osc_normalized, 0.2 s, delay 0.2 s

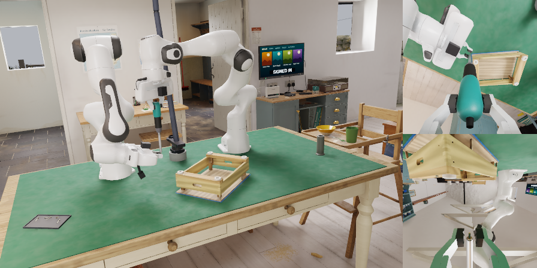R 388 -217 180, 0 97 -23, -100 0 0, 16. L 389 -205 397, 0 0 -100, -52 85 0, 35. Camera 1746 -580 650, -89 37 -27, 40 91 -6

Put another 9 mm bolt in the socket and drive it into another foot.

[0.000, -0.094, 0.018, 0.000, 0.000, 0.000, 0.61, 0.040, 0.028, 0.025, 0.000, 0.000, 0.000, 0.38]
